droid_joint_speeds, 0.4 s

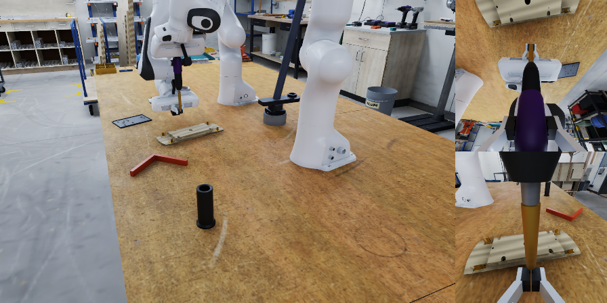R joints -11 28 24 146 96 63 7, 399 -92 76, -4 96 -26, 100 4 0, 2. L joints 20 -2 32 136 33 27 -60, 398 -81 276, 4 -43 -90, 100 9 1, 34. Camera 692 1173 509, -33 -84 -44, -93 37 0

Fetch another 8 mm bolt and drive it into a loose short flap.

[0.00, 0.00, 0.00, 0.00, 0.00, 0.00, 0.00, 1.00, 0.00, -0.04, -0.01, 0.00, 0.01, 0.04, 0.00, 1.00]
